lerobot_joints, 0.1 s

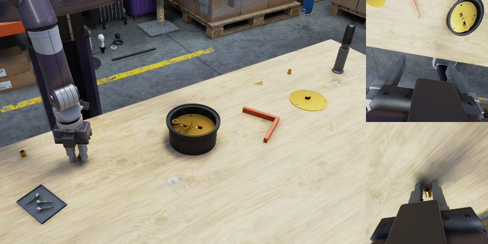R joints -9 76 23 71 0 10 42, 444 -127 776, -1 0 -100, -55 -84 1, 25. L joints 30 27 7 104 0 42 -30, 409 387 1130, 0 0 -100, 0 -100 0, 94. Torso joints 855. Base. Camera 1266 -262 1517, -67 41 -62, 52 85 0
{"right_j1.pos": -8.7, "right_j2.pos": 75.6, "right_j3.pos": 22.8, "right_j4.pos": 71.2, "right_j5.pos": 0.3, "right_j6.pos": 10.4, "right_j7.pos": 42.0, "right_grip.pos": 26, "left_j1.pos": 29.6, "left_j2.pos": 27.2, "left_j3.pos": 6.9, "left_j4.pos": 103.6, "left_j5.pos": 0.0, "left_j6.pos": 42.2, "left_j7.pos": -29.7, "left_grip.pos": 100, "t1.pos": 855.0, "forward.pos": 0.0, "left.pos": 0.0, "turn_left.pos": 0.0}

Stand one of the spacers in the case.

{"right_j1.pos": -8.9, "right_j2.pos": 75.9, "right_j3.pos": 22.8, "right_j4.pos": 71.0, "right_j5.pos": 0.4, "right_j6.pos": 10.3, "right_j7.pos": 42.1, "right_grip.pos": 26, "left_j1.pos": 29.6, "left_j2.pos": 27.2, "left_j3.pos": 6.9, "left_j4.pos": 103.6, "left_j5.pos": 0.0, "left_j6.pos": 42.2, "left_j7.pos": -29.7, "left_grip.pos": 100, "t1.pos": 855.0, "forward.pos": 0.0, "left.pos": 0.0, "turn_left.pos": 0.0}
